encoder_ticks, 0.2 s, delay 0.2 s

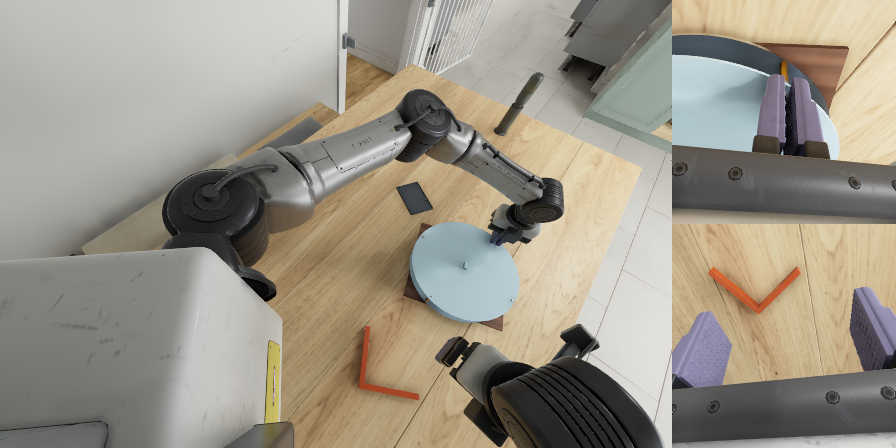R joints 83 14 -79 123 80 -98 67, 362 38 274, 13 11 -98, 64 -77 0, 94. L joints 81 40 -105 65 92 -68 83, 629 346 67, 1 0 -100, 83 -55 1, 5. Torso joints 560. Base. Camera 165 66 692, 4 49 -87, 100 -8 0
2993,2206,1151,3444,2958,937,2806,94,2969,2499,849,2790,3098,1277,2988,5,560,0,0,2048

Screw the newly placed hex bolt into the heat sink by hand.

2997,2205,1155,3444,2964,935,2806,94,2970,2500,852,2789,3101,1272,2404,0,556,0,0,2048
